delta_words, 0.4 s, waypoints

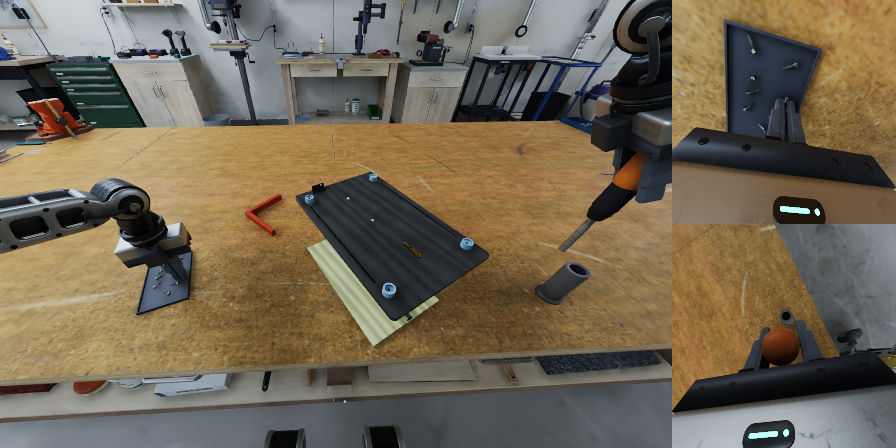R 419 168 269, 49 86 -11, -21 0 -98, 35. L -366 433 311, 0 100 0, 91 0 40, 2. Base. Head -2 42. Camera 448, 0 67 74, 100 0 0

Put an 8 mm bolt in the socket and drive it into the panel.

R left 74 up 31 away 9 tipnear 2 ccw 21 tipleft 7 close 10 L right 11 up 50 tipaway 2 cw 5 tipright 3 close 2 E500500
